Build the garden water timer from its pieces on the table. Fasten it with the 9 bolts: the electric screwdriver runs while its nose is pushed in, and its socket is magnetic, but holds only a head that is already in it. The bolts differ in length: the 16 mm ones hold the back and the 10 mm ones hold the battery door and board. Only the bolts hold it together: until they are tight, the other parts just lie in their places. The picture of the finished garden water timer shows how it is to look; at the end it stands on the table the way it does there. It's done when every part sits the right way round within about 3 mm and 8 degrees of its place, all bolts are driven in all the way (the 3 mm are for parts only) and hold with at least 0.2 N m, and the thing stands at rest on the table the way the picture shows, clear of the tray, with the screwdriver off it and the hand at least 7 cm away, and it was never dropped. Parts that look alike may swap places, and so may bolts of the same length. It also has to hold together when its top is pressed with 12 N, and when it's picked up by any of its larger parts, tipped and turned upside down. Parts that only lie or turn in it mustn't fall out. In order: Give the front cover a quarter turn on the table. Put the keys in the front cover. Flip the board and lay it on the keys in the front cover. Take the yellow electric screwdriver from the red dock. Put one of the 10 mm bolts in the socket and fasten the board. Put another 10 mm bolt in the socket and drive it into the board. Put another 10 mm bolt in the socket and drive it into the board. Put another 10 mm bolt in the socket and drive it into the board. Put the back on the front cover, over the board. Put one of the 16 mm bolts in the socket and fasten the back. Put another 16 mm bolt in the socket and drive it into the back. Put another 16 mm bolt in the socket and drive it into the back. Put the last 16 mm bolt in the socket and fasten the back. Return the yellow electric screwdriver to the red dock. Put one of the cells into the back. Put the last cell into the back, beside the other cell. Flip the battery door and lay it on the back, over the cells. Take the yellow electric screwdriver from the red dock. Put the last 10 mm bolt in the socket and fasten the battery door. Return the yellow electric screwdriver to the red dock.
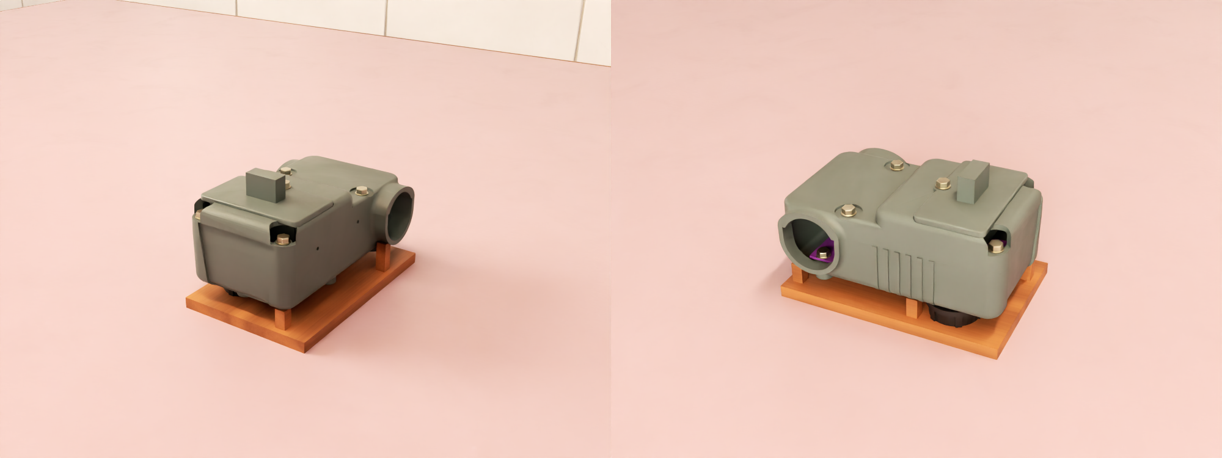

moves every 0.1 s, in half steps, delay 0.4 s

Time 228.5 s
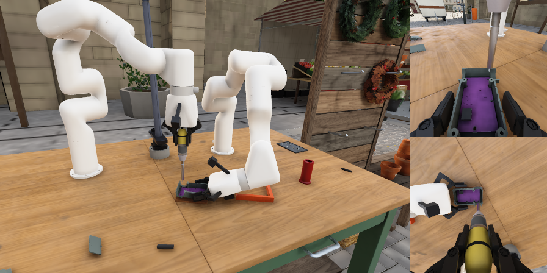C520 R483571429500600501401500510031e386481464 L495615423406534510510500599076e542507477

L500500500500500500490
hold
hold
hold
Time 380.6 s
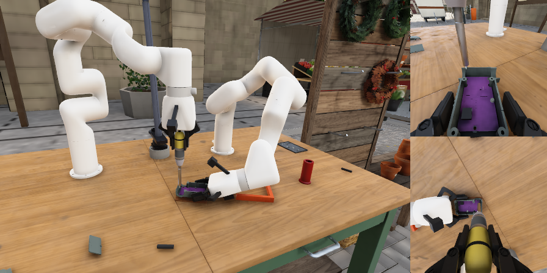C520 R482570419500600501401500511031e388482462 L495616424406534510511500599078e573516486

L500500500500500500490
L500500500500500500490
L500500500500500500490
hold
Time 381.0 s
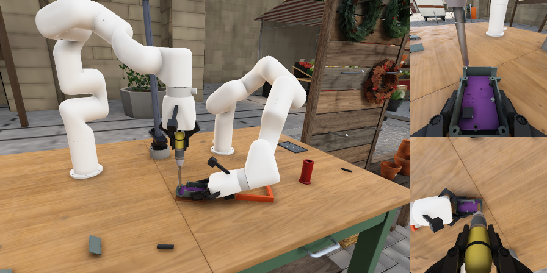C520 R482570419500600501401500511031e388482462 L495616424407534510511500599062e572516486

hold
hold
hold
hold
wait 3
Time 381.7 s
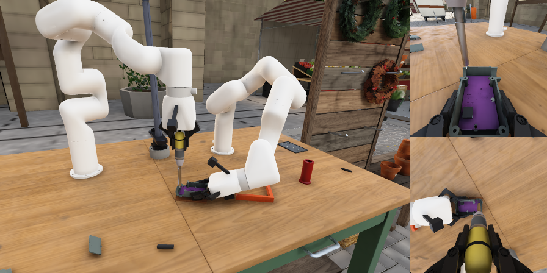C520 R482570419500600501401500511031e388482462 L495616424407534510511500599062e572516486

hold
hold
hold
hold
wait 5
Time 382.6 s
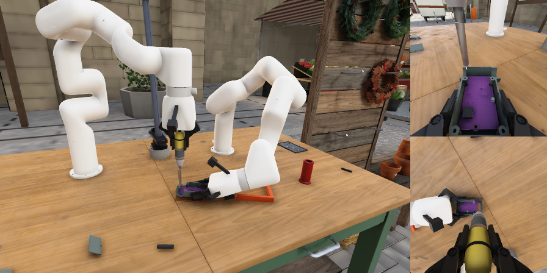C520 R482570419500600501401500511031e388482462 L495616424407534510511500599062e572516486

hold
hold
hold
hold
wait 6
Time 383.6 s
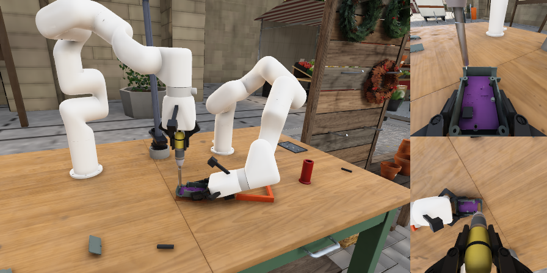C520 R482570419500600501401500511031e388482462 L495616424407534510511500599062e572516486

hold
hold
hold
hold
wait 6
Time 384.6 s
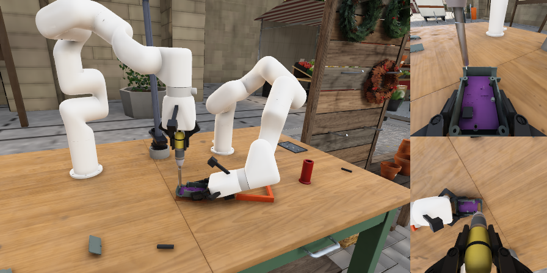C520 R482570419500600501401500511031e388482462 L495616424407534510511500599062e572516486

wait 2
R500500500
R502504501
R502510501
R501512503
R502512501
R502512501
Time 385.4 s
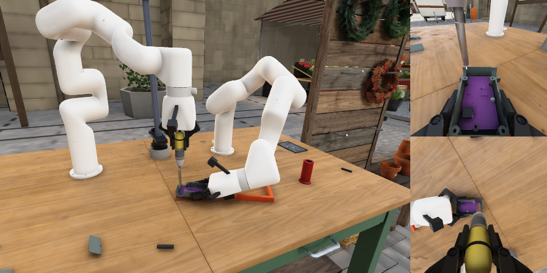C520 R482570419500600501401500511031e388482462 L495616424407534510511500599062e572516486

R502512501
R502512501
R503510499
R500510500
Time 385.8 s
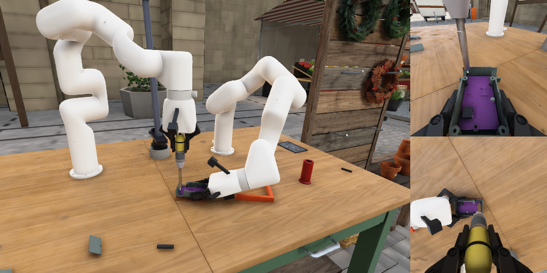C520 R483573419500600501401500511031e389482461 L495616424407534510511500599062e572516486

R503506499
R501508498
R501508498
R500508500
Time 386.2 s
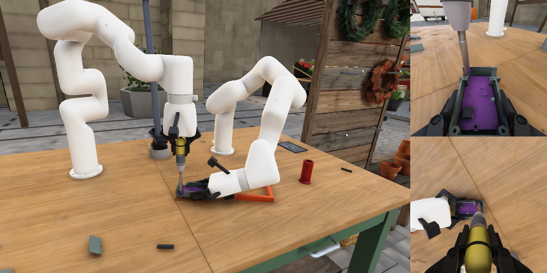C520 R483576419500600501401500511031e390482460 L495616424407534510511500599062e572516486

R500498500
hold
hold
hold
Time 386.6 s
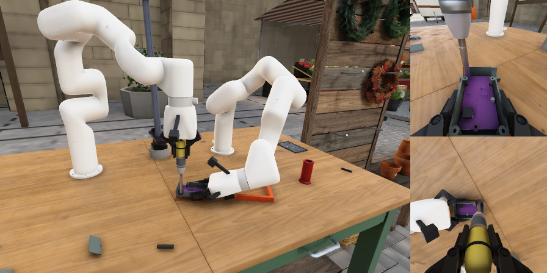C520 R483578419500600501401500511031e391482460 L495616424407534510511500599062e572516486

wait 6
R500500500499500497500
R500502500
R500504500
R500508500
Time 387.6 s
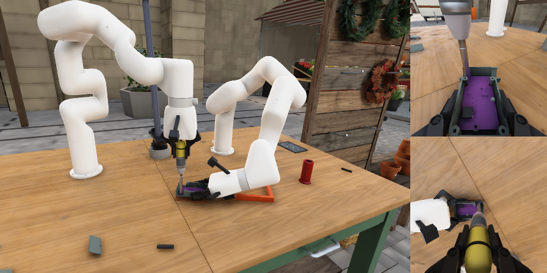C520 R483578419500600501401500511031e391482460 L495616424407534510511500599062e572516486

hold
hold
R500506500
R500508500
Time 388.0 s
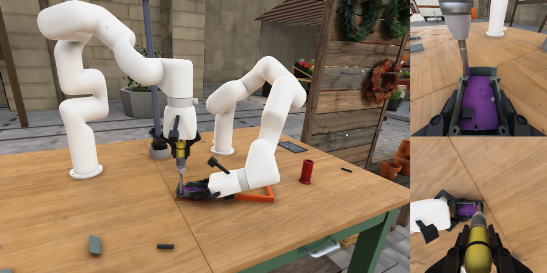C520 R483578419500600501401500511031e390482460 L495616424407534510511500599062e572516486

hold
R500508500
R500508500
hold
R497508501
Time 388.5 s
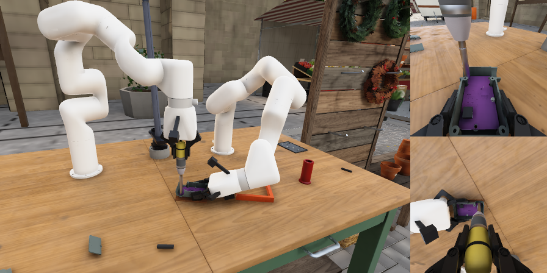C520 R483578419500600501401500511031e391482460 L495616424407534510511500599062e572516486

hold
R500508500
hold
R500508500
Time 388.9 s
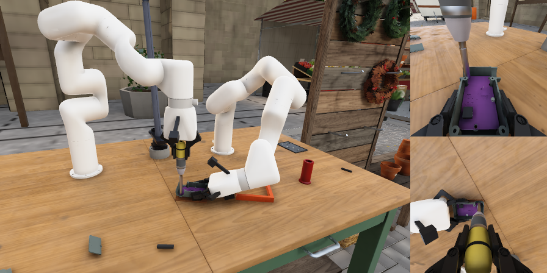C520 R483579419500600501401500511031e391482460 L495616424407534510511500599062e572516486

hold
R498508499
hold
R498510499
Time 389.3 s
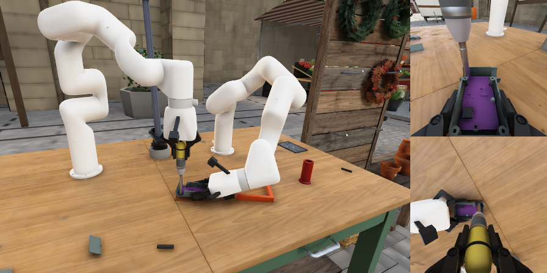C520 R483579419500600501401500511031e391482459 L495616424407534510511500599062e572516486

hold
hold
hold
hold
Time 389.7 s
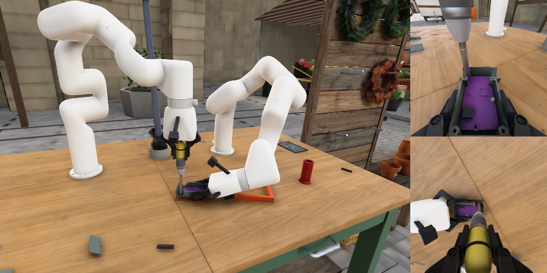C520 R483579419500600501401500511031e391482460 L495616424407534510511500599062e572516486

R498508499
hold
R497508501
R499510502
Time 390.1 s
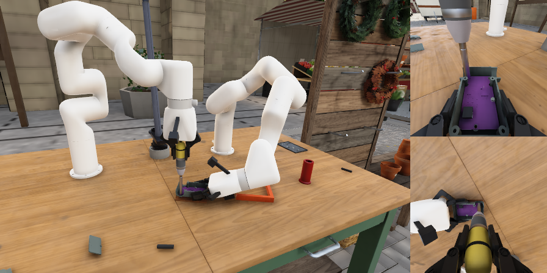C520 R483579419500600501401500511031e391482460 L495616424407534510511500599062e572516486

hold
hold
hold
R500508500
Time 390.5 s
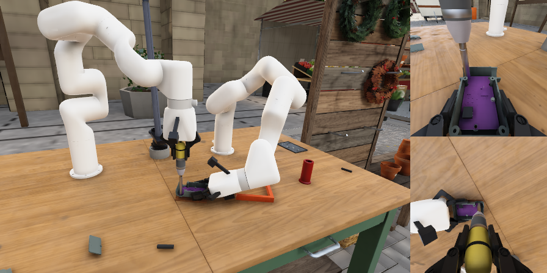C520 R483579419500600501401500511031e391482460 L495616424407534510511500599062e572516486

hold
hold
R500508500
hold
